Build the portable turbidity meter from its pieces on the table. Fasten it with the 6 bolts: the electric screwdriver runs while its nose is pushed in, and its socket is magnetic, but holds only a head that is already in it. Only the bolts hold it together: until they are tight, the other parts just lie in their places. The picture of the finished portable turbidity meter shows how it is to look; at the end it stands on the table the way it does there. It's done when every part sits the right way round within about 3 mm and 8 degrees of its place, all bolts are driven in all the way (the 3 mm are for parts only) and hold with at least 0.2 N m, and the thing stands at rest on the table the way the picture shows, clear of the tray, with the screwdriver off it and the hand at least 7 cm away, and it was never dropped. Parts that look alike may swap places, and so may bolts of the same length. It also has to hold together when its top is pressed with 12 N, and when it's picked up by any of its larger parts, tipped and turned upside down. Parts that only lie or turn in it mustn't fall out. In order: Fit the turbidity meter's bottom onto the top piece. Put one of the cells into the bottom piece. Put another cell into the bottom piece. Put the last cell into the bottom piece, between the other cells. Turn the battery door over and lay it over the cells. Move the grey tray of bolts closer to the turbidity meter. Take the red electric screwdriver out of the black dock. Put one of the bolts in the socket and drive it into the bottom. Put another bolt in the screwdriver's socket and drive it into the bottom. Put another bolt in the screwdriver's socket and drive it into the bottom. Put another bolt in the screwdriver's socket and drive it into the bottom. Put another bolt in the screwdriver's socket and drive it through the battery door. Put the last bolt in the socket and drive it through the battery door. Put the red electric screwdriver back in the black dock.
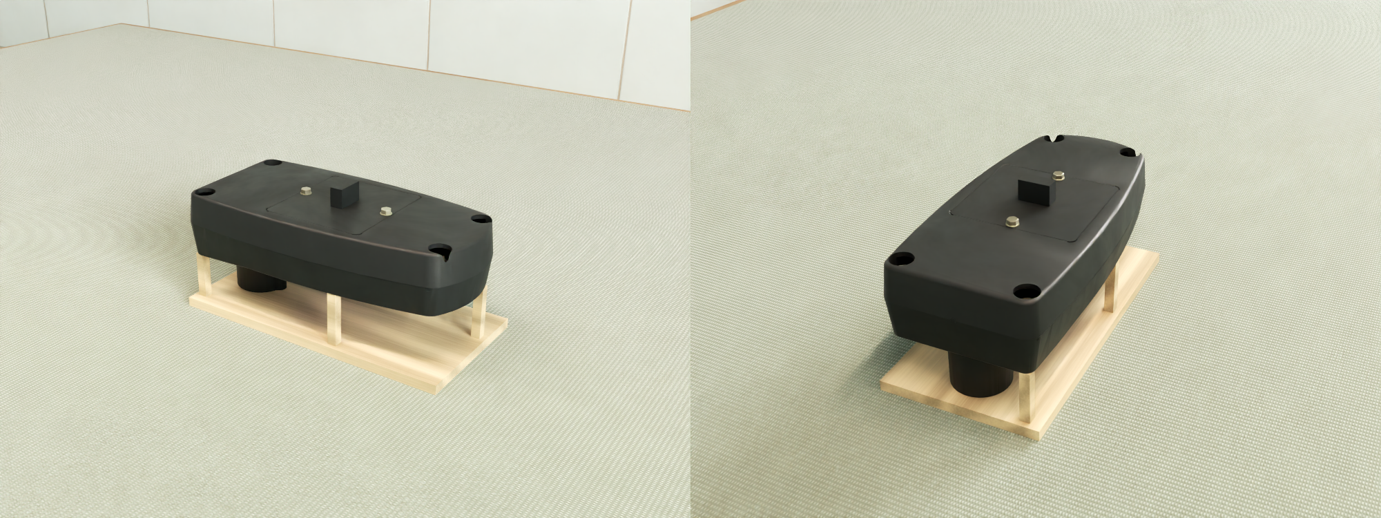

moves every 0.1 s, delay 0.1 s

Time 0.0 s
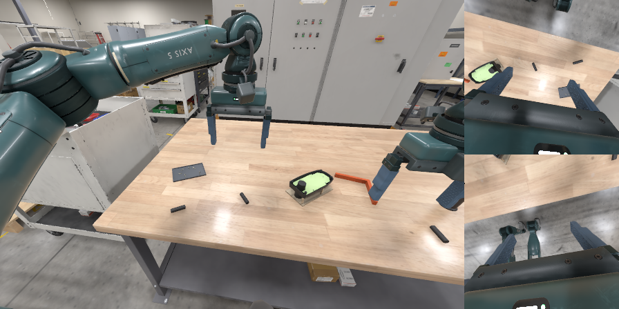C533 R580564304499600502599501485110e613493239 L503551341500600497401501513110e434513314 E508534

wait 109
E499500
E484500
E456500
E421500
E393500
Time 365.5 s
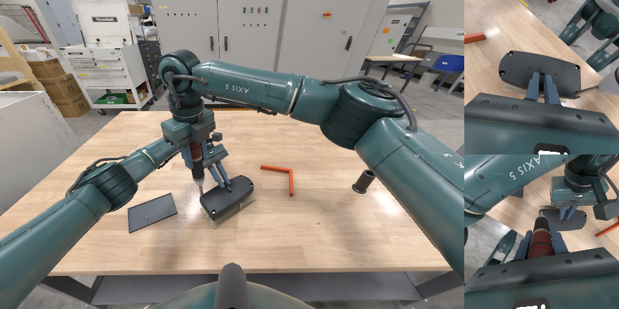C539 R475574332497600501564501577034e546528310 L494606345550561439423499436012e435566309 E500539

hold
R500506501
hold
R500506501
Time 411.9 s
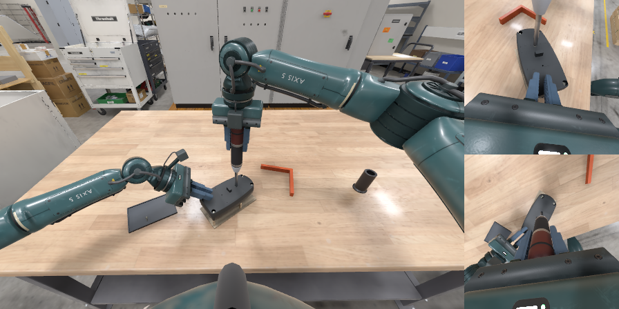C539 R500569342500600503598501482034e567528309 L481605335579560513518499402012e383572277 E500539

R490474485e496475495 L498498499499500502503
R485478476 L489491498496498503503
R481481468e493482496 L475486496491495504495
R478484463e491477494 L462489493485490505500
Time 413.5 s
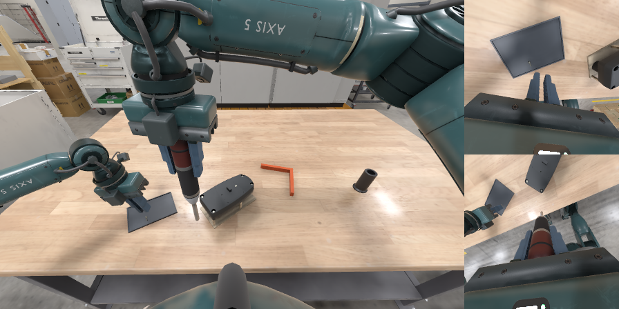C539 R476554303499600502598501482034e552509305 L431611324521598503598479505010e371555267 E500539

L494523496495469514500
L498521497497476511500
L500515498499484507500
L500509498500492503500
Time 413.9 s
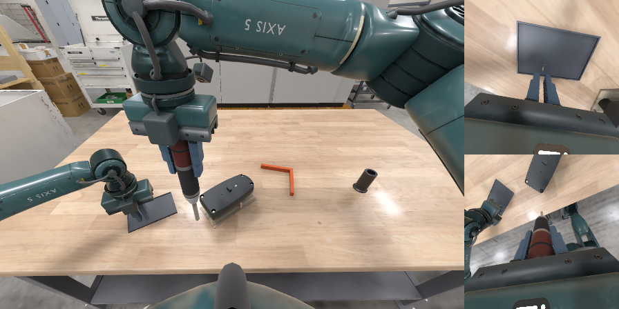C539 R476554304499600502598501482034e552509305 L429619322502600502590498544010e374558271 E500539

L500504499500497501500
hold
hold
hold
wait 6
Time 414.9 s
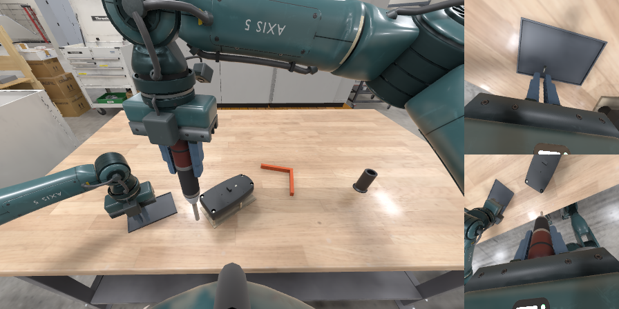C539 R476554304499600502598501482034e552509305 L429621322500600502587500548010e374560272 E500539

hold
L500500501500500500505
L499501503e501497502
L498501504500499501500
L497502505
L498502505
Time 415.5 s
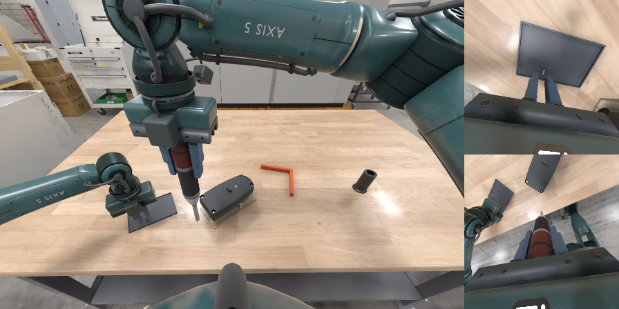C539 R476555304499600502598501482034e552509305 L428622323499600501587500549015e375560273 E500539

L498502506501499500500
L498503505
L499504504
L499505503500500501500
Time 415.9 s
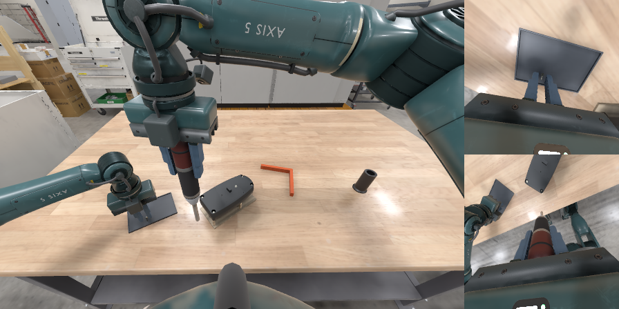C539 R476555304499600502598501482034e552509305 L428623326499600502587500550015e375560273 E500539

L499505502
L500505501
L501505500
L500504499
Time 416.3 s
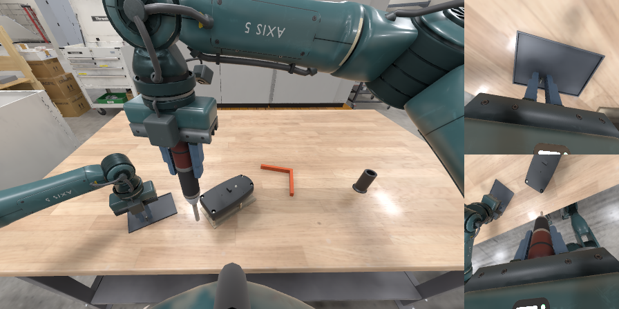C539 R476555304499600502598501482034e552509305 L427625326498600502587501550015e376561274 E500539

L500500500
hold
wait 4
L500500500500500500495
hold
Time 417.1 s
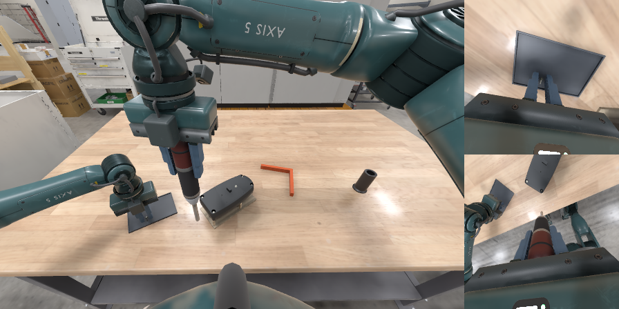C539 R476555304499600502598501482034e552509305 L427625326498600502587501550015e376561274 E500539

L500500499500499500495
L500500499500499500497
L500500500
hold
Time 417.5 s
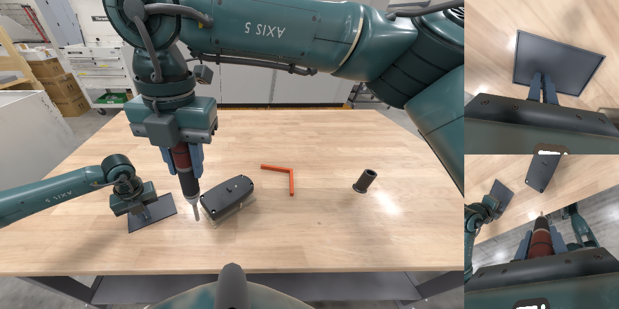C539 R476555304499600502598501482034e552509305 L427625326498600502586501551006e376561274 E500539

hold
L500500500500500500497
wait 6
L500498501
L500498502
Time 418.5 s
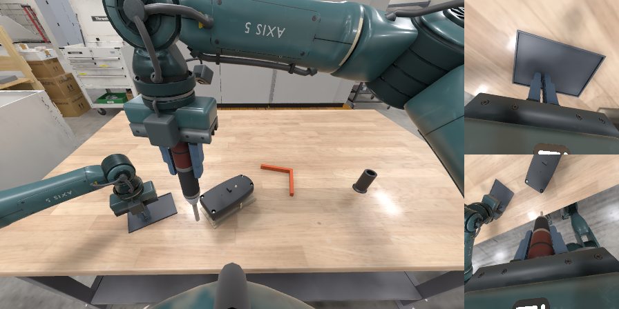C539 R476555304499600502598501482034e552509305 L427625326498600502586501551006e376561274 E500539

L500498503
L500499503
L500501502
L500502501501500500507
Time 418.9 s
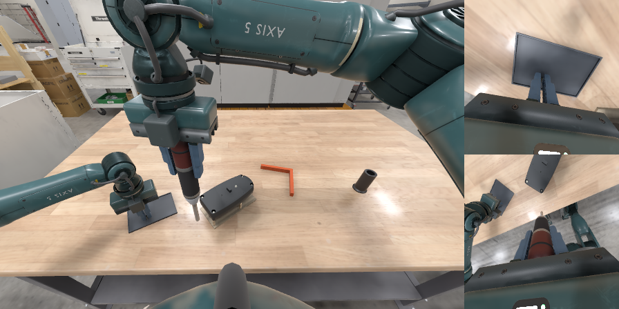C539 R476555304499600502598501482034e552509305 L427625327498600502586501551006e376561275 E500539

hold
L500500500500500500500
hold
L500499500
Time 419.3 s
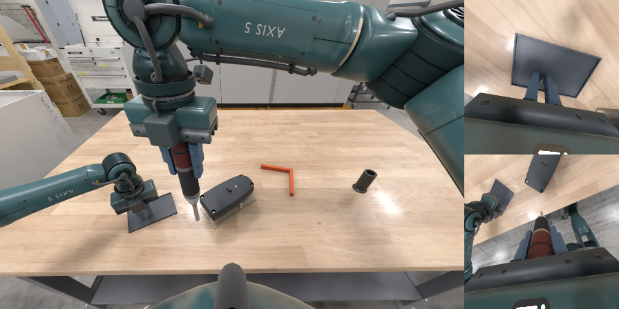C539 R476555304499600502598501482034e552509305 L427625328498600503586500551013e377561275 E500539

L500496500
L500492499500500500496
L502491495
L504493492
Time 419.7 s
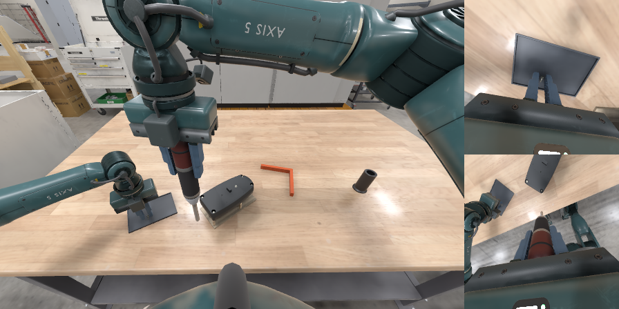C539 R476555304499600502598501482034e552509305 L427623328498600503586500551010e376561275 E500539

L505495492
L504497493
hold
hold
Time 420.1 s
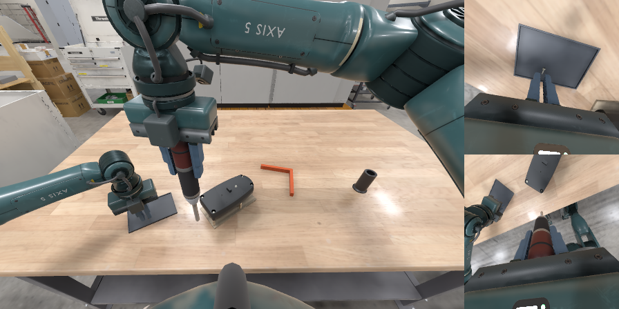C539 R476555304499600502598501482034e552509305 L429621324498600503586500551008e376560274 E500539

L500500500
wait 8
L500502500500502500500
L500504501500504500500
L500505501500505500500
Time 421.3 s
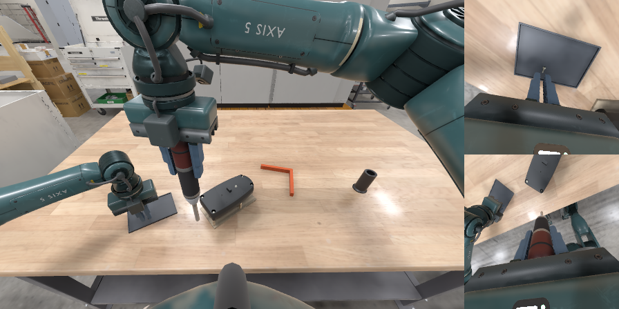C539 R476555304499600502598501482034e552509305 L429621324498600503587500550008e376560274 E500539

L501506501500504500500
L501506501500502500500
L500506501500502500500
L500505500
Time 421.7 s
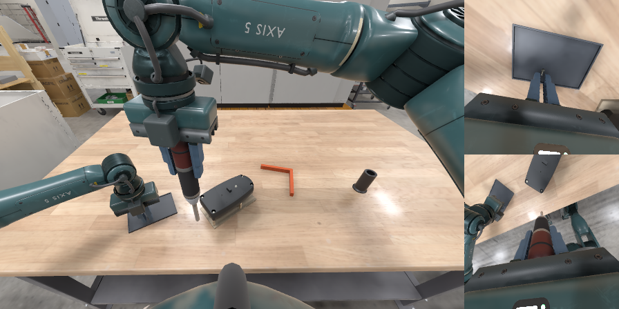C539 R476555304499600502598501482034e552509305 L429624325498600502589501545008e376561274 E500539

L500505500
L500504500
L500500500
hold
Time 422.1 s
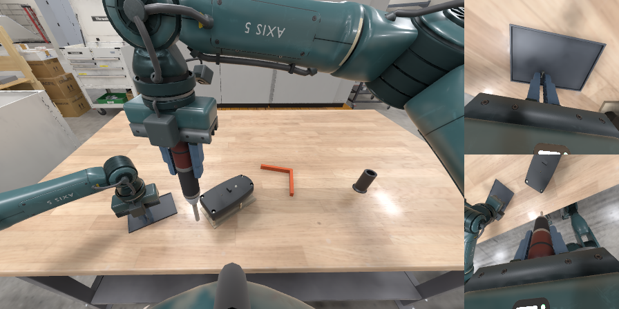C539 R476555304499600502598501482034e552509305 L429625325498600503590501544008e376562274 E500539

hold
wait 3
L500500500500500500492
hold
hold
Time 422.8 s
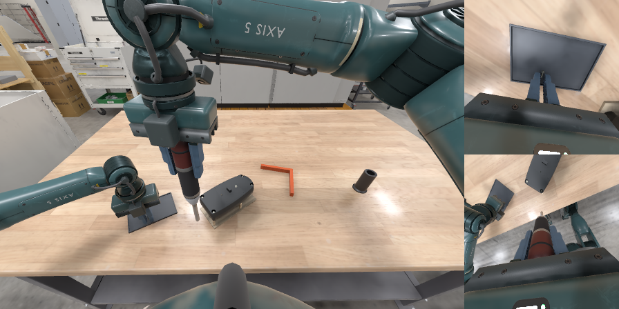C539 R476555304499600502598501482034e552509305 L429625325498600503590501544006e376562274 E500539

hold
hold
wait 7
L499500500
hold
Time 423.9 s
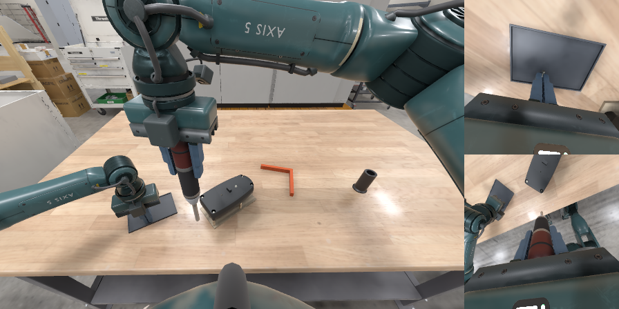C539 R476555304499600502598501482034e552509305 L429625325498600503590501544002e376562274 E500539

hold
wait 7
L500499500500500500509
L501494499500501499500
L501489497499505497500
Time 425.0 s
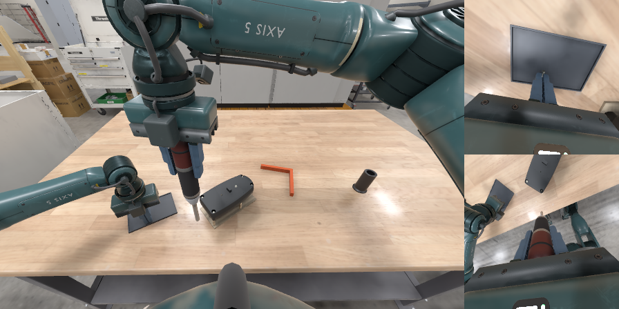C539 R476555304499600502598501482034e552509305 L429625325498600502590501544002e376562274 E500539

L502485490497514491500
L505485482495523485500
L511487477495529480500
L516489475497532477500
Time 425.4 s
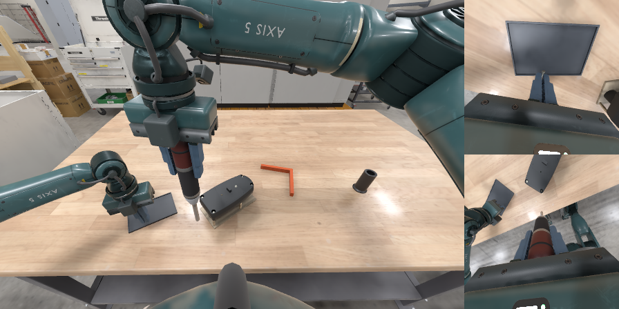C539 R476555304499600502598501482034e552509305 L430620321511599497596490525003e373559270 E500539

L518489475501532475500
L520489476504531473500
L521489479506529471500
L522488482509527470500
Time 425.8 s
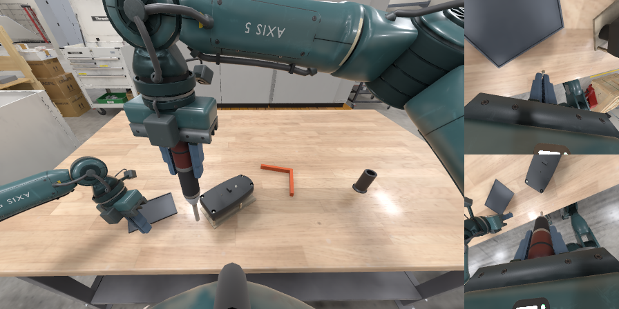C539 R476555304499600502598501482034e552509305 L438615311542590485587456480003e369557263 E500539

L522486485513525470500
L523486486516522469500
L524485488519519469500
L524484491522516469500
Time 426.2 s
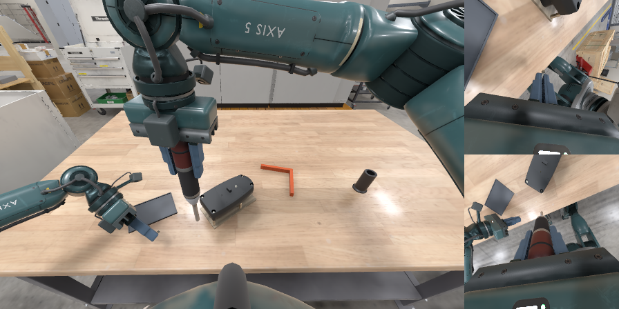C539 R476555304499600502598501482034e552509305 L448610304571567477546432443003e368558257 E500539

L524484495524512469500
L525484498527508470500
L527486503529503471500
L530487506530499473500
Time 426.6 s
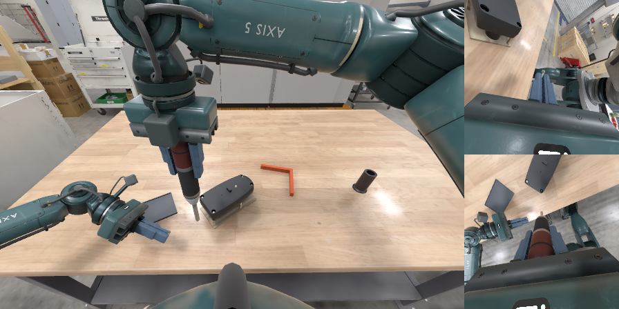C539 R476555304499600502598501482034e552509305 L459603302591537480503446416003e368562254 E500539

L533490509530495478500e509524498
L535493510527493483500
L528496507519494489500
L518499504511496494500
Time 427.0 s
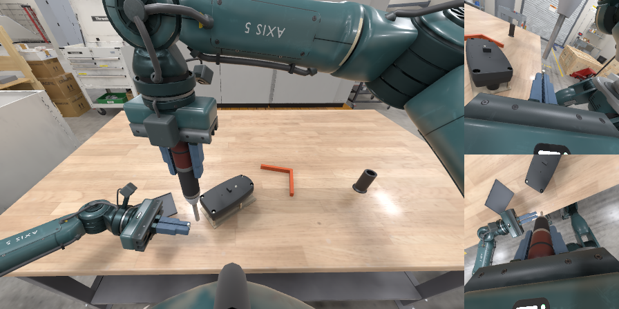C539 R476555304499600502598501482034e552509305 L473598305600508495496487401003e371572252 E500539

L508500502505498497500
hold
hold
hold
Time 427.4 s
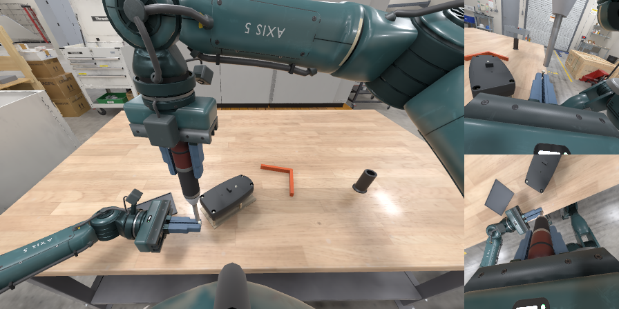C539 R476555304499600502598501482034e552509305 L478598306600502500500497400003e374577252 E500539

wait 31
R500501500
R501505500
R501509500
R501508500
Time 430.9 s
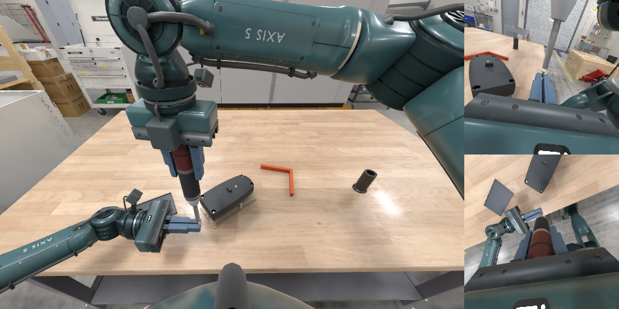C539 R476556304499600502598501482034e553510305 L478598306600502499500497400003e374577252 E500539

R500506500
R500506500 L500498500
R500506500 L500498500500500500509
hold
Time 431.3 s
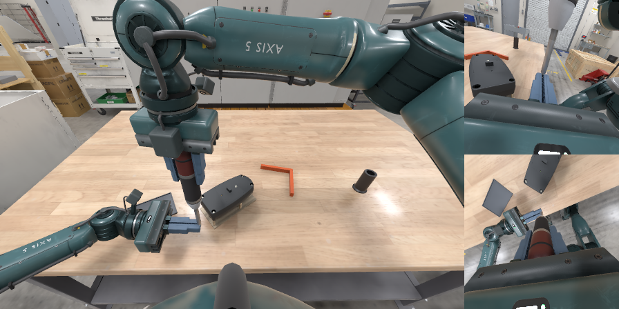C539 R476559304499600502598501482034e553511306 L478598306600503500500497400003e374577252 E500539

R500503500
R500504500
hold
R500504499
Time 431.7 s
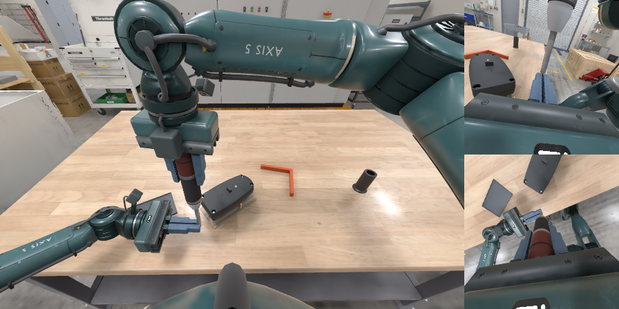C539 R476560304500600502598501482033e553512306 L478598306600504500500497400003e374577252 E500539

hold
R500503500
hold
hold
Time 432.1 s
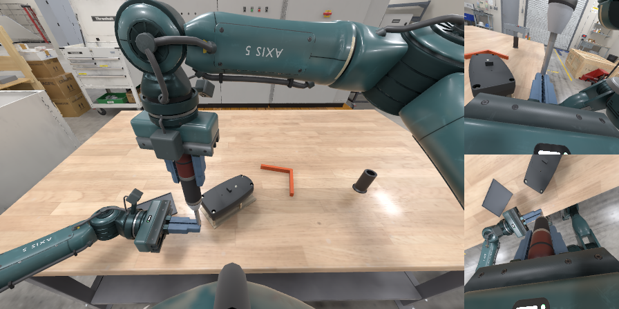C539 R476560304499600502598501483034e553512306 L478598306600504499499497400003e374577252 E500539

R500499499 L500501500500500501500
L500500500
hold
R500501500
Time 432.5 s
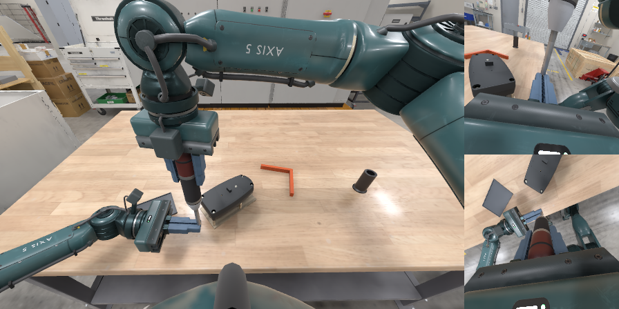C539 R476560304499600502598501482034e553512306 L478598306600504499499497400003e374577252 E500539

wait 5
L500498500
hold
R500500500 L500499500500500499514
R500498500 L500499500500500499509
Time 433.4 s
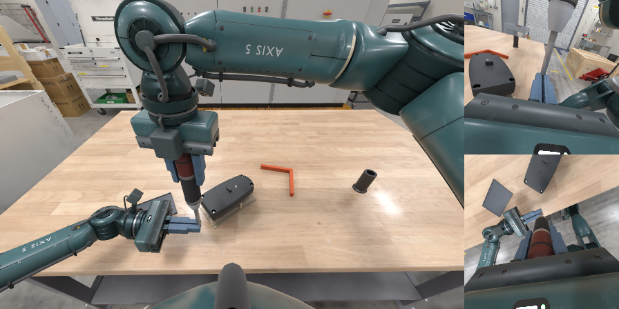C539 R476560304499600502598501482034e553512306 L478598306600505499500497400003e374577252 E500539

R500497500
hold
hold
hold
R500497500 L500501500
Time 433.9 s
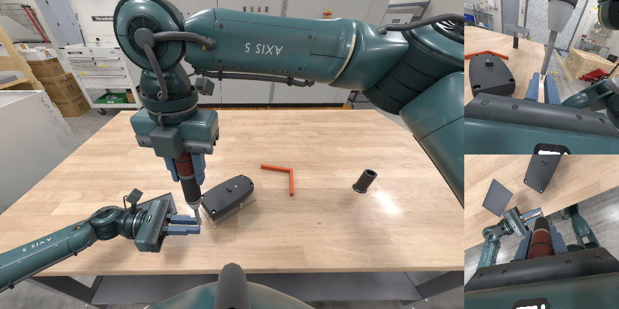C539 R476559304499600502598501482034e553512306 L478598306600504499499497400012e374577252 E500539

R500492500
R501489502 L499500500
R504490511 L494500500
R508493522 L489500501500500501500
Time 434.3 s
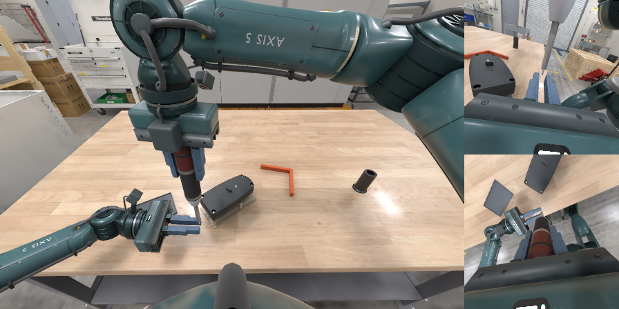C539 R477556305499600502598501483034e553511306 L477598306600504499499497400012e374577252 E500539

R512498532 L485499507500498505500
R514504538 L485499516500496511500
R514509540 L496500528499496517500
R514513539 L508501537498495522500
